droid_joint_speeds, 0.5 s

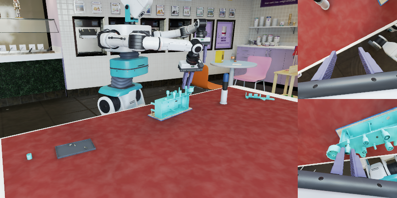R joints 89 22 -95 67 -65 85 90, 493 -61 156, -29 29 -91, -72 -70 1, 16. L joints 102 56 -88 103 -81 100 4, 450 280 259, 0 0 -100, -69 -72 0, 66. Torso joints 357. Base. Camera 960 -1222 462, -51 81 -30, 85 53 -1

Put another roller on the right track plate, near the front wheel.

[-0.24, -0.13, 0.18, -0.71, 0.37, 0.35, -0.52, 1.00, 0.00, 0.00, 0.00, 0.00, 0.00, 0.00, 0.00, 0.49, 0.000, 0.000, 0.000, 0.000]
